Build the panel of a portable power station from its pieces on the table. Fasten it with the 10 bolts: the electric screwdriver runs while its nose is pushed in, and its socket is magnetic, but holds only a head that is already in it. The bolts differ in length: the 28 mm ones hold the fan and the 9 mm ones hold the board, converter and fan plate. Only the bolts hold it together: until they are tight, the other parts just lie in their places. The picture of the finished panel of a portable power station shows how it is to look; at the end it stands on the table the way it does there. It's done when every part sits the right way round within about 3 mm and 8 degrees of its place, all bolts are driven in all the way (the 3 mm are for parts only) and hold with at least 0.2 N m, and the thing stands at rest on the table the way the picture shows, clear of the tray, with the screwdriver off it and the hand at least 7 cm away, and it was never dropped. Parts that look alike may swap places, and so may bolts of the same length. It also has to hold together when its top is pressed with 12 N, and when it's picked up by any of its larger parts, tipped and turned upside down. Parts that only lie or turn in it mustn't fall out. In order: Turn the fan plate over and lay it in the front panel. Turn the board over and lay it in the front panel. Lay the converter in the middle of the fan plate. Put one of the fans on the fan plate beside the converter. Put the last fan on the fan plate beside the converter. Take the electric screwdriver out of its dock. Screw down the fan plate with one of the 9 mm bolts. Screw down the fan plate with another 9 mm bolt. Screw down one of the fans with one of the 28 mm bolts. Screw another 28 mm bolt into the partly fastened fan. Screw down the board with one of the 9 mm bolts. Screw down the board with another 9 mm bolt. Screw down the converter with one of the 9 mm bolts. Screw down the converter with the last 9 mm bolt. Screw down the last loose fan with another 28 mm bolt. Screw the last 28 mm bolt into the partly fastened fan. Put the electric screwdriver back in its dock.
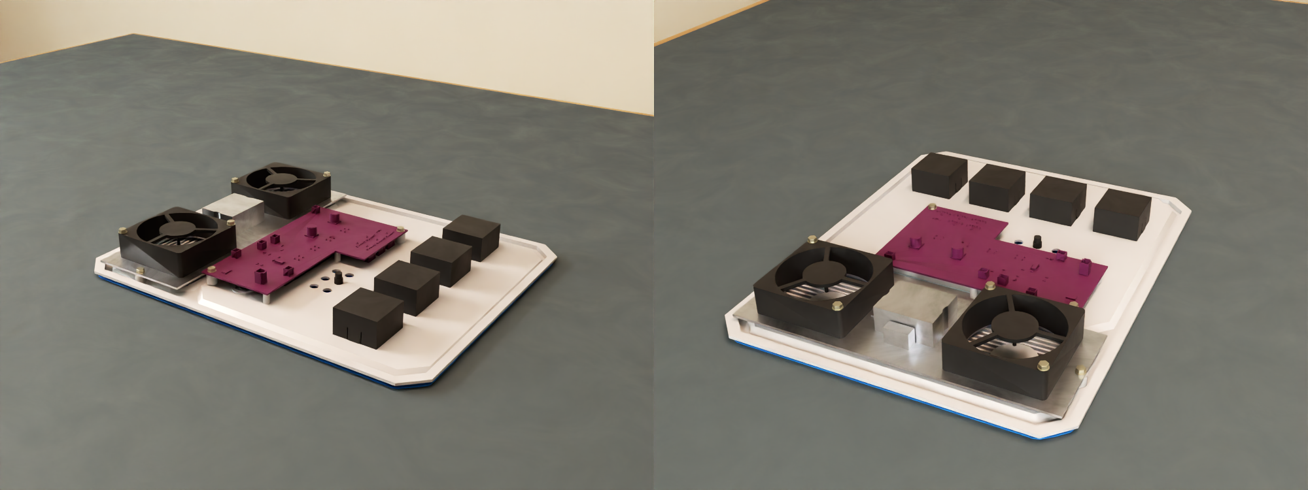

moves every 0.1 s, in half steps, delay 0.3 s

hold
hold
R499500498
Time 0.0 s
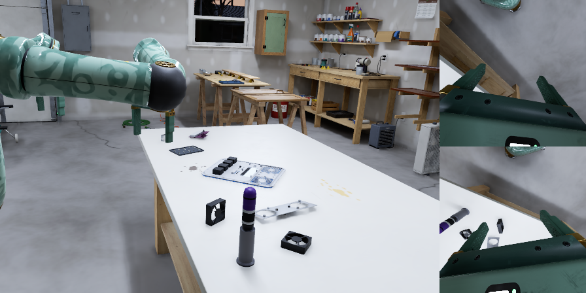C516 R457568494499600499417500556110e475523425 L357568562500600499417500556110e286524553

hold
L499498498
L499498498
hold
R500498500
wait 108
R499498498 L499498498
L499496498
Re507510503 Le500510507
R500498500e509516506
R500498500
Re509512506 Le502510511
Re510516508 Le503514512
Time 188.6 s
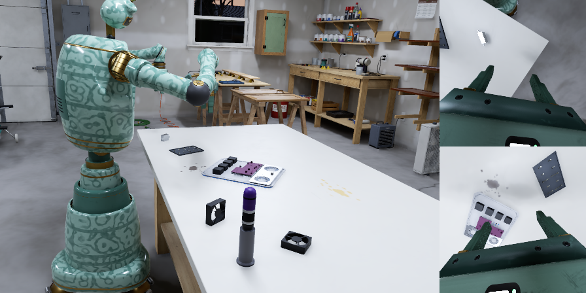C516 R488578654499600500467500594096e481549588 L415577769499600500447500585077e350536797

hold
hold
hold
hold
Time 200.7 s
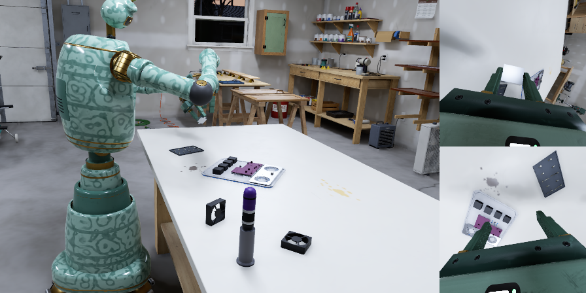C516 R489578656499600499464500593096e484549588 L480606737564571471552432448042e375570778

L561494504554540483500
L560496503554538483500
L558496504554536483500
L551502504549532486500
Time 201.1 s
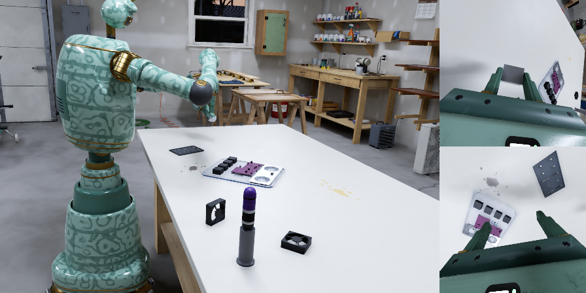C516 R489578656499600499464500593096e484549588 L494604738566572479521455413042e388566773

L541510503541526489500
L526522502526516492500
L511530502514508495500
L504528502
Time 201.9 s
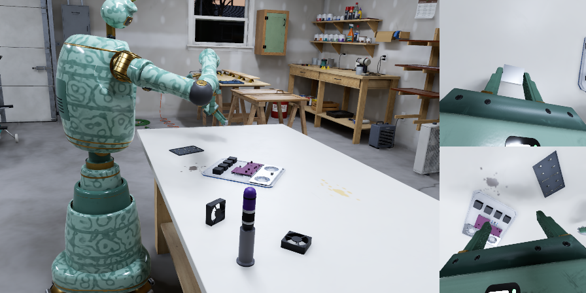C516 R489578656499600499464500593096e484549588 L509610739571570491487499401042e401563763

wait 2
B500498499
B498492497
B496482493
B495473488
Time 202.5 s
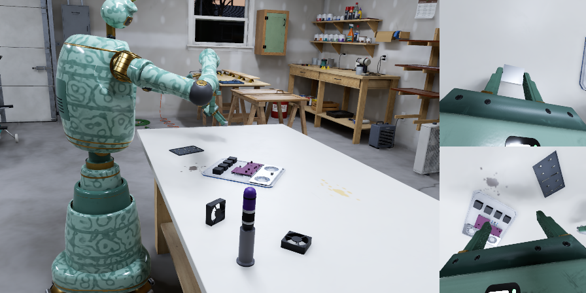C516 R489578656499600499464500593096e484549588 L509611739571570491487499401042e401564762

L501498494 B493465485
B491459483
B490456481
L499498498 B490454480
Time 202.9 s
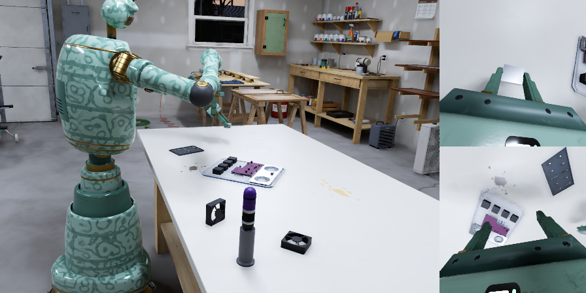C516 R492578644499600499467500594096e485549579 L515611726570570488485499401042e406564755

B491455481
B492458483
B492463485
B494471488
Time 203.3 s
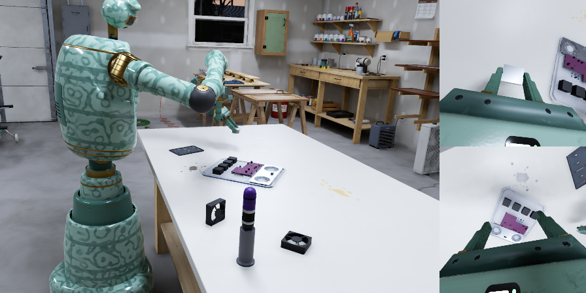C516 R498578618499600500472500596096e487549555 L525611699569570485479499402042e418564735

B496480491
B498490495
B499493497
B499488495
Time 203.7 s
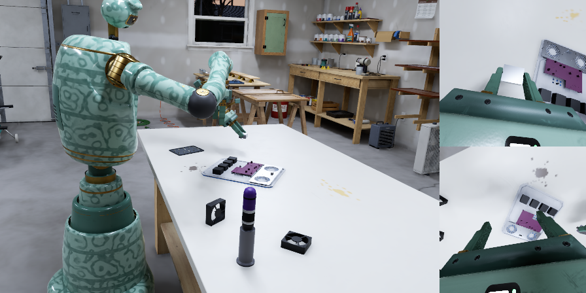C516 R501578600499600500476500597096e488549534 L532611680569570482475500403042e427564717

B499478491
B498468487
B497461483
B496455481
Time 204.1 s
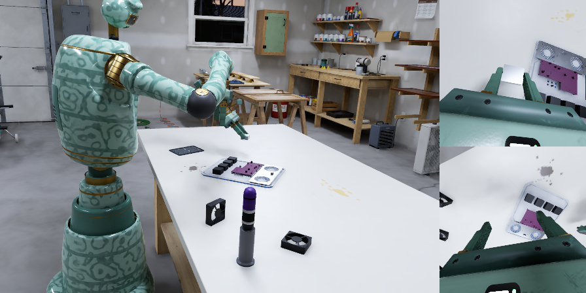C516 R503578593499600499478500597096e489549528 L535612672569570480474499404042e430564712

B496452480
B496452480
B497454481
B497459483
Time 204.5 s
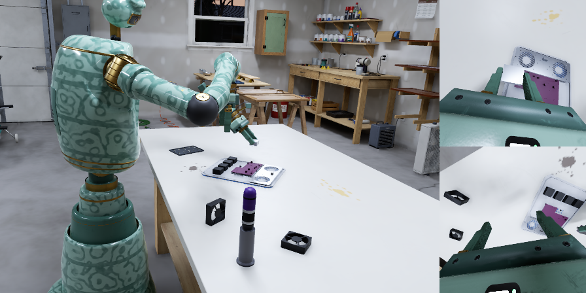C516 R507578573499600500482500598096e490549507 L543612651568570478469499405042e441564694

B498467486
B498476490
B499486494
hold
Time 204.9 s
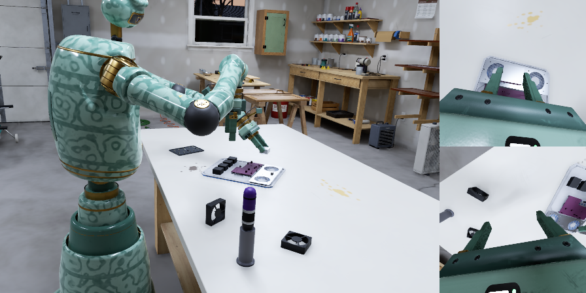C516 R512578544499600500488500599096e491549483 L552612620566570474464499407042e452564672

hold
hold
hold
hold
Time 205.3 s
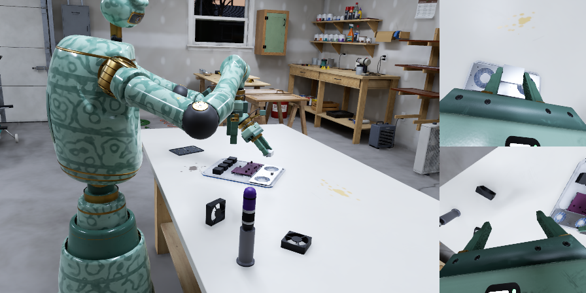C516 R513578538499600500490500599096e491549474 L554612613566570473462499407042e456564664

hold
hold
hold
hold
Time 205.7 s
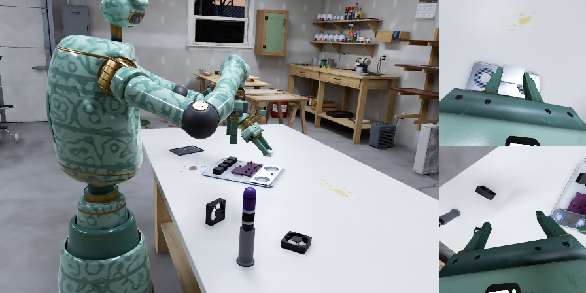C516 R513578538499600500490500599096e491549474 L554612613566570473462499407042e456564664

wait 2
L498512501
L498528501
L498542501
L497550502
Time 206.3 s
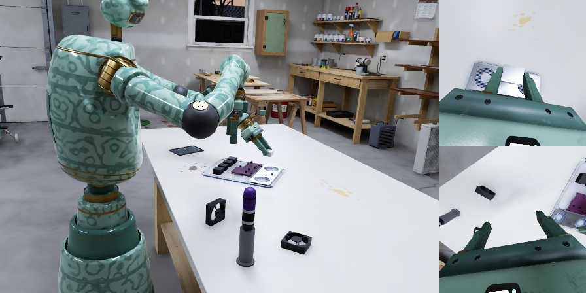C516 R513578538499600500490500599096e491549474 L554612613566570473462499407042e456564664

L495550503
L497540502502498499500
L498524501
L498508501
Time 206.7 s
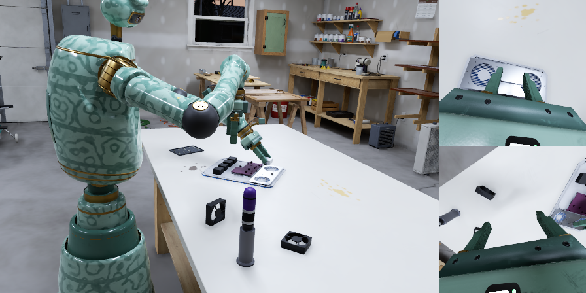C516 R513578538499600500490500599096e491549474 L554622614565570473462499407042e455568662

hold
hold
hold
hold
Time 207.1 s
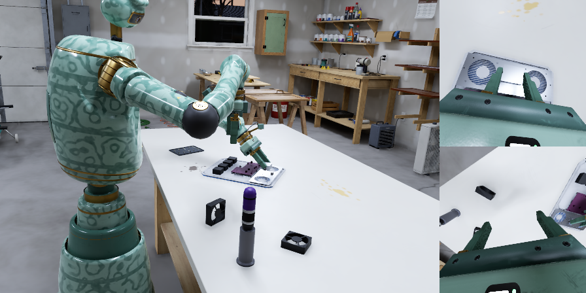C516 R513578538499600500490500599096e491549474 L554626614566570474463500407042e455570660

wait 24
L500500500
L500504500
L500510500
L500514500
L500514500500502500500
L500512500
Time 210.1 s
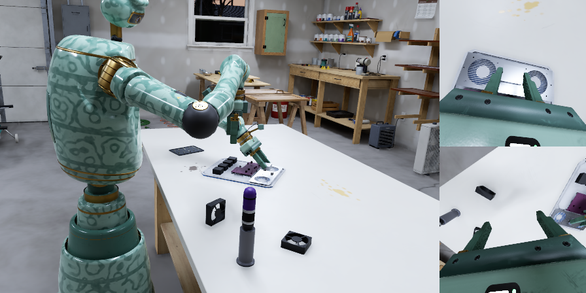C516 R513578538499600500490500599096e491549474 L554627614566570474463500407042e455570659

L500510500
L502510499
L502508499
L502504499
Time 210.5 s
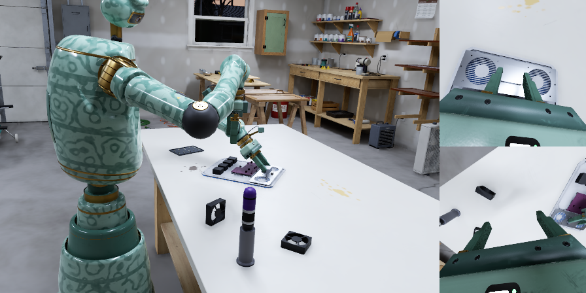C516 R513578538499600500490500599096e491549474 L554630614566570473462500408042e455571658

L502502499
L500502500
hold
hold
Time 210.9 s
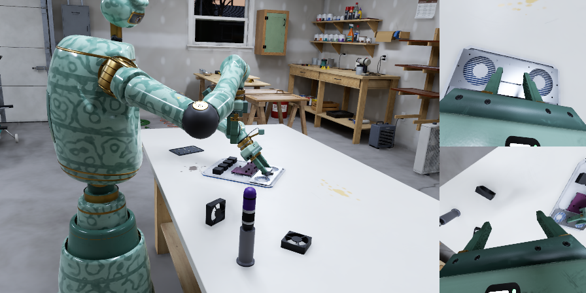C516 R513578538499600500490500599096e491549474 L555632614566570473462500407042e455571656

hold
hold
hold
hold
L500502500
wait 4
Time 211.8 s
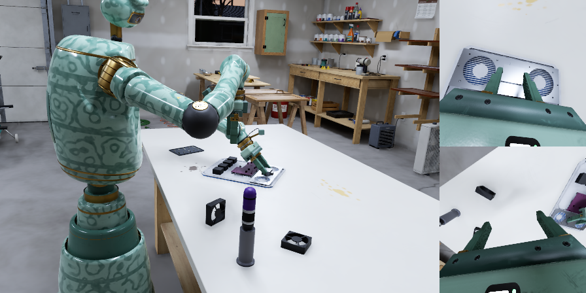C516 R513578538499600500490500599096e491549474 L555632614566570473462500407042e455571655

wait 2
L499502498500500500515
L499502498500500500504
hold
L498498501
L495494503
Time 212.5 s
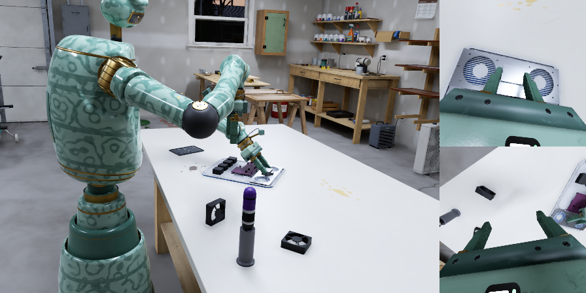C516 R513578538499600500490500599096e491549474 L555632614566570473462500407044e455571655

L491490504
L486480505
L483470507
L485462506
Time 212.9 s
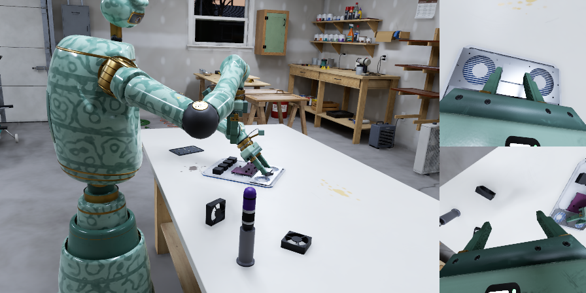C516 R513578538499600500490500599096e491549474 L555633614566570473462500407046e455572656

L491456504
L494458502
L497466499
L499480498
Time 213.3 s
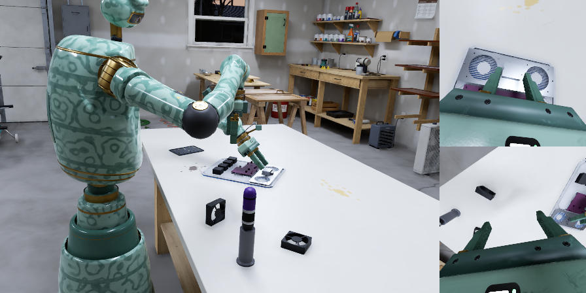C516 R513578538499600500490500599096e491549474 L551627615566570473462500407046e453571662

L500492500
L498498501
hold
hold
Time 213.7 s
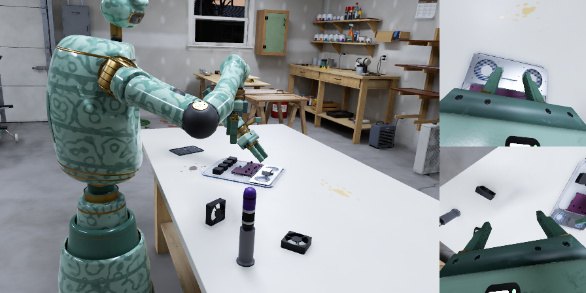C516 R513578538499600500490500599096e491549474 L551620615566570473462500407046e453568666

hold
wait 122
L489494505499498503500
L475488513501498504500
L456476528502498511500
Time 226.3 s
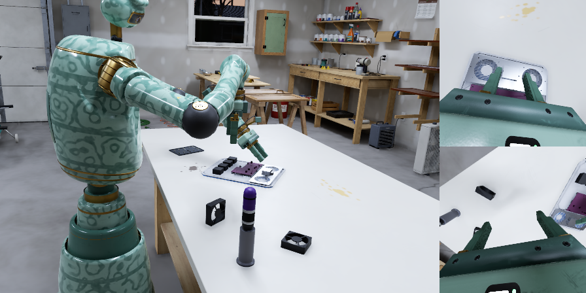C516 R513578538499600500490500599096e491549474 L551619616566570473462500407046e453568666

L438468540506496515500
L425462546505496518500
L422460549506496520500
L420460550507496522500
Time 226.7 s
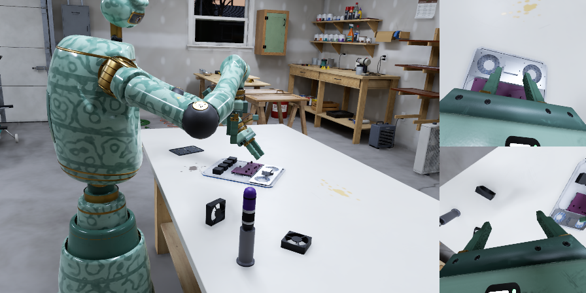C516 R513578538499600500490500599096e491549474 L545617619563573475463499407046e450567671

L420460550506498523500
L420464550507498524500
L419464551509498523500
L419462551509500523500
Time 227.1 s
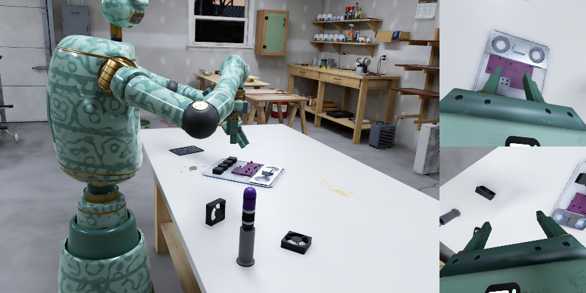C516 R513578538499600500490500599096e491550474 L529609629554582481467499406046e443560685

L418458554508500526500
L418456554508500526500
L420456553509502523500
L420456553509504523500
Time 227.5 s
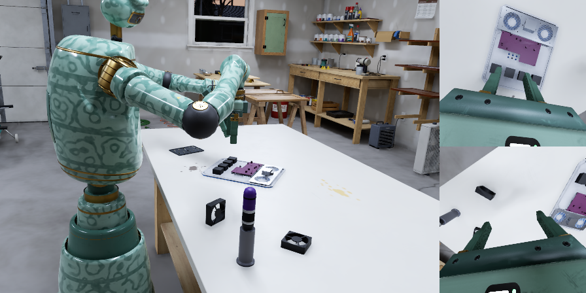C516 R513578538499600500490500599096e491550474 L512601640540590486468499405046e436551696

L417456552510504525500
L417456552510504525500
L419456551509504523500
L419460548507504522500
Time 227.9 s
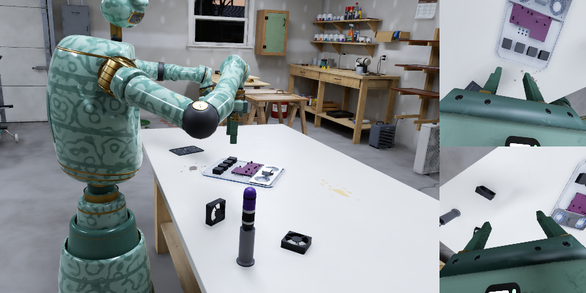C516 R513578538499600500490500599096e491550474 L495591652525596491467500405046e426541703

L424464545506506520500
L443472534507506517500
L465480524503504512500
L483490514
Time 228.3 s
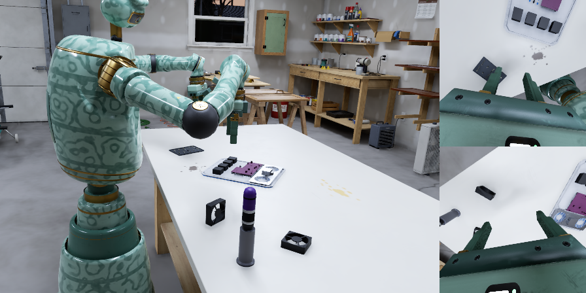C516 R513578538499600500490500599096e491549474 L477583663510599497465501406046e415533709

hold
L497498499501500502500
hold
hold
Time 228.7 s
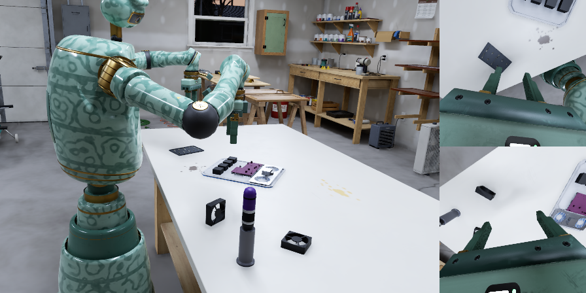C516 R513578538499600500490500599096e491549474 L469578668502600499462500407046e409530710

L500500500
B501496496
B502485485
B503471471
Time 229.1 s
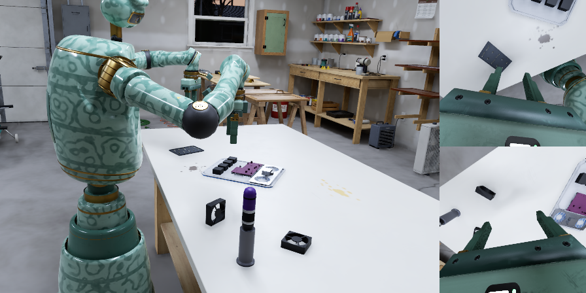C516 R513578538499600500490500599096e491549474 L469578668501600500462500407046e410529710

B504459459
B504451451
B505447447
B505449449
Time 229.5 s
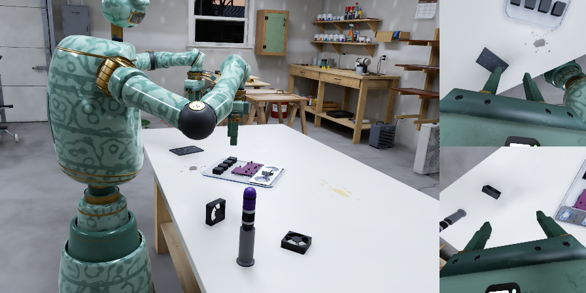C516 R514578528499600499494501600096e489549464 L476578660501600499458500409046e419529703

B504455455
B503465465
B502479479
B502489490
